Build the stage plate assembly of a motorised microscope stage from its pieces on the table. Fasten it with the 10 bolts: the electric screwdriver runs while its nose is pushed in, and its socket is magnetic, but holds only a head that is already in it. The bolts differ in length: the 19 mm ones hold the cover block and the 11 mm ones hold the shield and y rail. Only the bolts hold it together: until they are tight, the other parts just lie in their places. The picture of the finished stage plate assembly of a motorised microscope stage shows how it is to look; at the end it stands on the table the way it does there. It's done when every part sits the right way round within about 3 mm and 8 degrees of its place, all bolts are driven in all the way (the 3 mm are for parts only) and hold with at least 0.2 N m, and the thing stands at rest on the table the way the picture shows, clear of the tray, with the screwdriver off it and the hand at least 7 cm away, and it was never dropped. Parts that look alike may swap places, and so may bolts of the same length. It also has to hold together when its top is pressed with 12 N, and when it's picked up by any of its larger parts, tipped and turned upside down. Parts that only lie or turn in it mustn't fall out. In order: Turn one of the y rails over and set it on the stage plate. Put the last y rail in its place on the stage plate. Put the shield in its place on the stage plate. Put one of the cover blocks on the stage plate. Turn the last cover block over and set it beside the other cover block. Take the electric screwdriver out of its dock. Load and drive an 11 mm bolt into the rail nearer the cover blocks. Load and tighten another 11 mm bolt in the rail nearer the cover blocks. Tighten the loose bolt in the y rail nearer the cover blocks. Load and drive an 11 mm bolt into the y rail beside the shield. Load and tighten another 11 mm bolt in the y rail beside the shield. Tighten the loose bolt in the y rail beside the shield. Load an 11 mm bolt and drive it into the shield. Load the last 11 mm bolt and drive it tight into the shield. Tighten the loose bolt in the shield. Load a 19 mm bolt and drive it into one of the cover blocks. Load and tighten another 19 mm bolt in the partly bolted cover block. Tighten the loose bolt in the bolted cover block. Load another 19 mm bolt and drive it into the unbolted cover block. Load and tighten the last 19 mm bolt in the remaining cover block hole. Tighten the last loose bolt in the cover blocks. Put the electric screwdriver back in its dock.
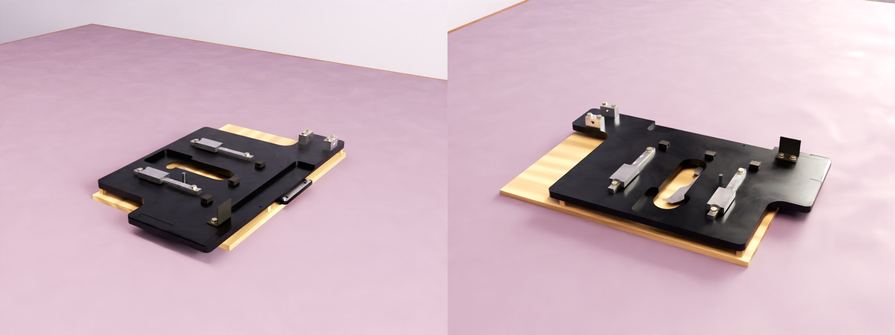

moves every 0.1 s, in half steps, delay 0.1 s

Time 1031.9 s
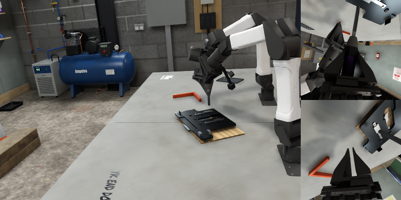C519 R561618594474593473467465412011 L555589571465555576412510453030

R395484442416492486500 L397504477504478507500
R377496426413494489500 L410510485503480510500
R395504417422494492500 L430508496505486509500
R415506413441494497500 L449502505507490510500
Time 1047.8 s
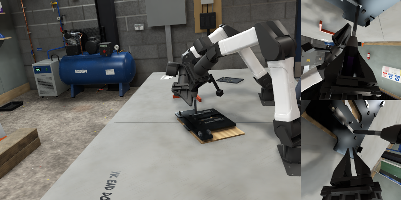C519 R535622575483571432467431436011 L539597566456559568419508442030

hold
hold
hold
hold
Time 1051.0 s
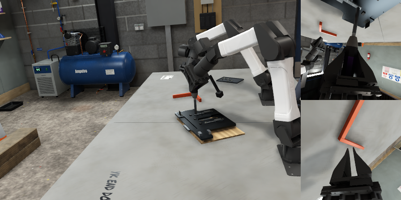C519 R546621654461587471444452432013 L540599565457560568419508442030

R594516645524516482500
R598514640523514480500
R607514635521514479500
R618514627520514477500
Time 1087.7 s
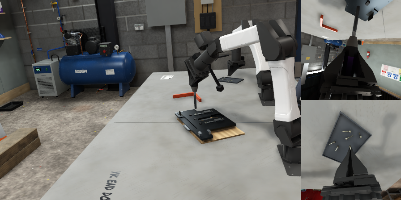C519 R613626716497600500502500600002 L540588568455555570420510441030

R369420406501462531500 L566252553593478495500
R381432390497462530500 L571256548598478491500
R392434384497462530500 L572254539601480488500
R399430378497462530500 L570254523602482486500
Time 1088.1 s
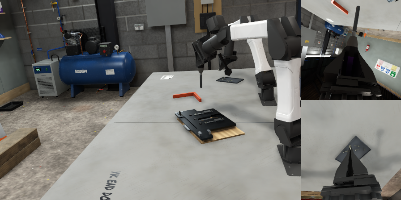C519 R596615706486599503486495599002 L550568575451538579425528440030

R401428373497462532500 L564260510599484483500
R401428367497460532500 L551316516585486483500
R403432360495460533500 L536388535568488482500
R408434354495460533500 L524442545552490484500
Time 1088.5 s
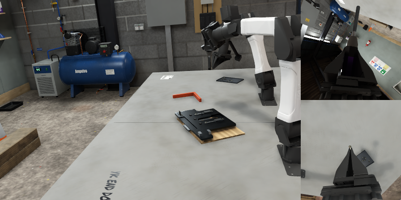C519 R582608691474597499470493595002 L561550579450518584431551448030

R415434350493460533500 L514478546
R428434350493460533500 L506496542
R440434351493460533500 L503496537
R454436349491460534500 L499480525
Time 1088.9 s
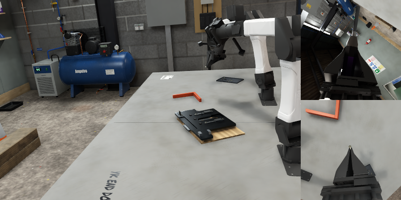C519 R570600672464593491454491588002 L565548584449511585436561454030

R463440344491458534500 L499462517
R472444339490458534500
R477448334490456534500
R485450333488456535500 L498450509523496501500
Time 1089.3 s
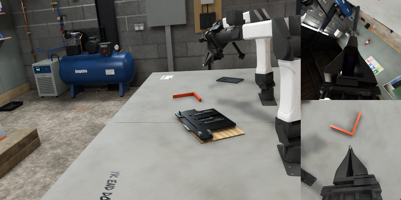C519 R564593652455587480440487579002 L565552586448512585437562453030

R493450337488456535500
R501452349488458535500
R507454362487462533500
R512458379488466531500
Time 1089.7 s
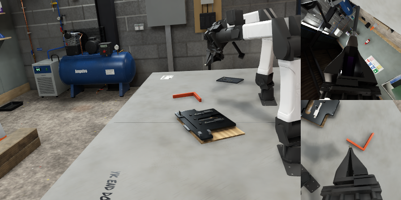C519 R563588629451580466427483567002 L565551586448511584437562453030

R513462398489468526500
R514468414490474524500
R513472431491478519500
R513480446493482517500
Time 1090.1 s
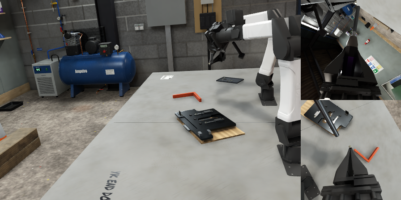C519 R565584614449573455420478557002 L565551586447511584437562453030

R511484459494486514500
hold
R504492480
hold
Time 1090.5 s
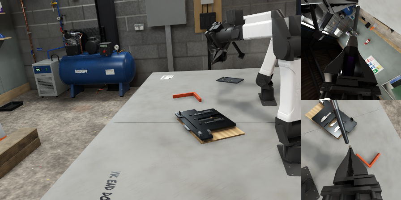C519 R567582608448570451418477552002 L565551586447511584437562453030

hold
hold
hold
hold
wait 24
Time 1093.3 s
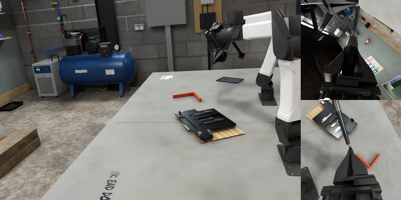C519 R567582608448569450418476552002 L565552586448511584438562453030

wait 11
L498450509
L497436511526498503500
L494420516530498503500
L494416516
hold
hold
L497410511
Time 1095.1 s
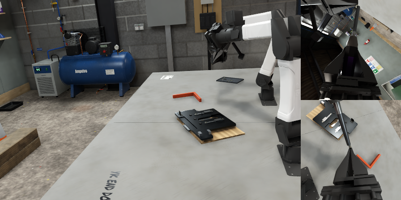C519 R567582608448569450418476552002 L565552587447512584438562453030

hold
hold
hold
hold
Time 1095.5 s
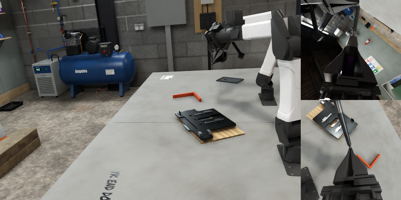C519 R567582608448569450418476552002 L565551587447511584438562453030

hold
hold
hold
hold
hold
hold
hold
hold
hold
hold
hold
hold
hold
hold
hold
hold
hold
hold
hold
hold
hold
hold
L499420504528498502500
L499424498527500500500
hold
L499426498
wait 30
L501426498524500503500
R499496496499500502500 L499426498523500506500
R498498501499502498500 L499426496521500508500
hold
hold
hold
L499426496521500508500
hold
hold
hold
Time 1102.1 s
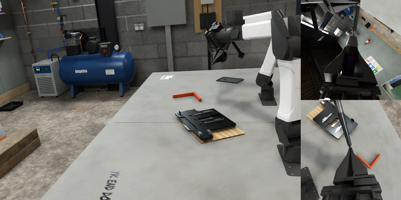C519 R567582608448569450418477552002 L564551587447511584438563453030

hold
hold
hold
hold
hold
R498498501
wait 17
R499492496497500503500
R497484490493498506500 L499428498523500506500
R498478488492496509500
R498474486490496509500
R498474486 L501432498
R500474485492496509500 L502436499520500504500
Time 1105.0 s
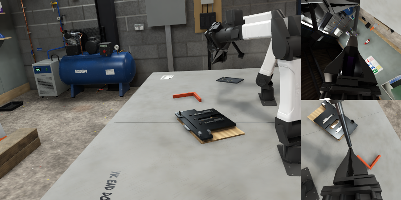C519 R567581607448568449418476552002 L564551587447511584438563453030

R498474486492496509500 L504440499520502504500
L502442499
R498472486 L502444499518502505500
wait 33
R499480490493498506500 L502440499520500504500
R499494498501500502500 L501432496522500504500
R499504504503502497500 L501428496523500506500
R500512508507502494500
R501516510508504493500 L501428496
hold
hold
hold
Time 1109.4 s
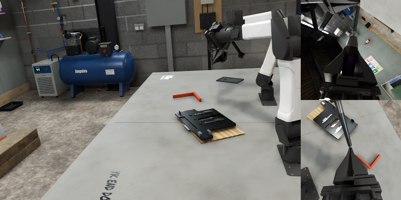C519 R567582608448569450418476552002 L564551587447511584438563453030

R500508506
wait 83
R499504502
R500494500498502501500
R499484496495502504500
R499480496493502504500
R496480495491502505500
L501430496
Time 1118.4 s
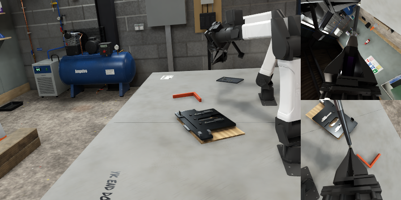C519 R567582608448570451418477553002 L564551587447511584438563453030

hold
hold
hold
hold
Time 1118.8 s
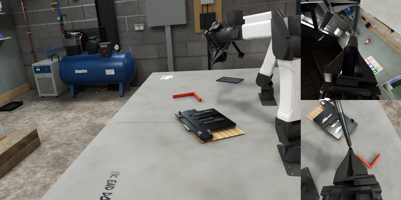C519 R567582608448569450418477553002 L564551587447510584438563453030

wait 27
R499486498
R499488498497500505500
hold
R500490500
hold
hold
hold
R499490498
hold
hold
hold
hold
hold
hold
hold
hold
hold
hold
hold
hold
hold
hold
hold
hold
hold
hold
hold
hold
hold
hold
hold
hold
hold
R499488496497498505500
R498484494496498507500 L501430496
R499478490494496508500 L501428496523500506500
R498476488492496509500
R498474486492496509500 L501430496
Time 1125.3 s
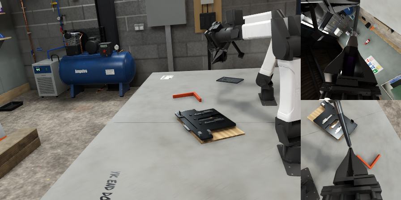C519 R567581608447568449419477553002 L564551587447510584438563453030

R498474488492496509500 L501434498
R498476488 L503438497520502504500
R498474488 L504442499
R498474488492496509500 L504444499
L504444499518502503500
L504444499
hold
hold
L504444499
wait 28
R498474488 L504446499
R499466484489494512500 L507462504513504502500
R499454475484492515500 L513488509506506498500
R501418456471486528500 L530554516487514491500
R505380434456478540500 L549622523466522485500
R500402446464482534500 L539578518478516490500
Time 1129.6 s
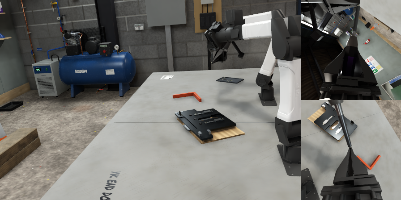C519 R567580607447567448418477553002 L565551587448511585437563454030

R493448471482492518500 L516500510499506498500
R493470483491496511500 L507466504511502501500
R495482489496498507500 L504452501516502504500
R495484491 L504450501516502504500
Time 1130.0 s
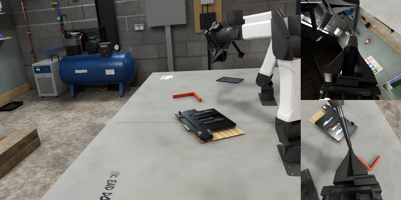C519 R566580606447566447418477553002 L565551587448511585438563454030

R497484490 L507450502
hold
hold
hold
hold
hold
hold
hold
hold
hold
hold
hold
hold
hold
hold
hold
hold
hold
hold
hold
hold
hold
hold
hold
hold
hold
hold
hold
hold
hold
hold
hold
hold
R498486492497498505500 L507448502518502503500
R498496499501500502500 L506438498520500504500
R497506505504502499500 L505430496523500506500
R498514509507502496500
R500520513508504493500 L505430496
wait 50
R499518511507502494514
R500512506505502496509
R498502501500500500500
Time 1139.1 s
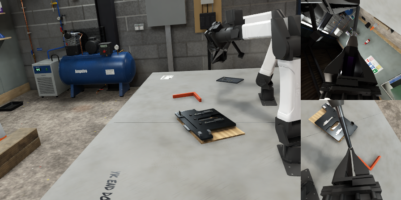C519 R566580607447567448418477553015 L565551587447511584438563453030

hold
R498496501497498503500
R504478507
R511462516495498506500 L505424494
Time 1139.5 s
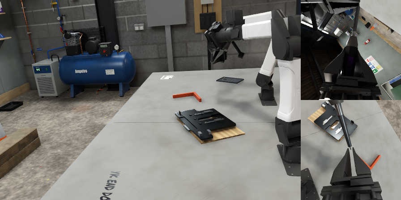C519 R566581607447568449418477553011 L565551587447511584438563453030

R509462531499496502500 L503398476525502507500
R498474542504492499500 L494380460522502510500
R469518530506486492500 L464412463505500515500
R441566512507482488500 L432454468485502521500
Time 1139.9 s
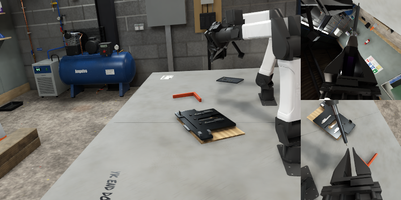C519 R566577612447568450419475553011 L564551586448512584438563453030

R415600494510480484500 L400488472471500528500
R395614486516480489500 L383528473459502529500
R385616480519484494500 L377572479446504529500
R381614479522488497500 L379604478437510525500
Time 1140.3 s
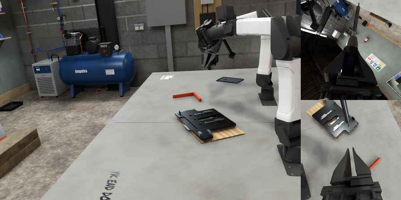C519 R557588610458572444411482543011 L551551581444517581434550444030

R383612473523492501500 L384610470435514522500
R387610465523494501500 L389594458439518518500
R393608457522494504500 L400572451447520518500
R400604451520496504500 L411554454457520515500
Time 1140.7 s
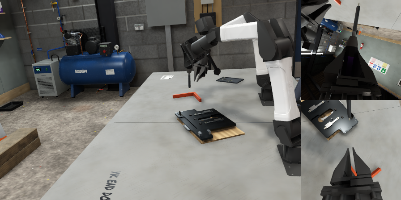C519 R544603604465577446408482534011 L533573576444542572431526432030

R410596446516498506500 L431556466469520514500
R419586441514500506500 L451560483481518512500
R432572441 L473534494494516514500
R445564443 L491504498505512515500
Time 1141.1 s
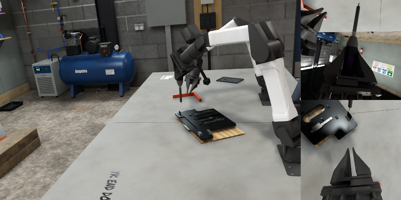C519 R534615594467579449406479529011 L523584569447553565428511432030

R456556453507506502500 L499488504511510516500
R468552462 L497466511
R477548473
R484542482 L491430519
